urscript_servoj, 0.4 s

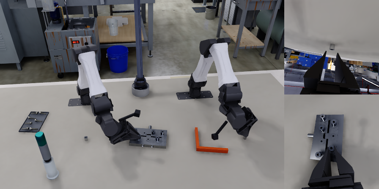R joints 20 23 111 33 55 111, 388 -42 38, -3 60 -80, 100 5 0, 16. L joints -5 22 104 50 139 84, 415 432 36, -2 76 -65, -100 -3 0, 31. Camera 1211 -80 847, -81 6 -58, 8 100 -1
servoj([0.3460, 0.3991, 1.9433, 0.5839, 0.9594, 1.9401]) # right
rq_move(202) # right
servoj([-0.0897, 0.3856, 1.8125, 0.8691, 2.4260, 1.4747]) # left
rq_move(149) # left

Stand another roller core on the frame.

servoj([0.3458, 0.3991, 1.9474, 0.5820, 0.9592, 1.9401]) # right
rq_move(151) # right
servoj([-0.0899, 0.3869, 1.8157, 0.8632, 2.4260, 1.4747]) # left
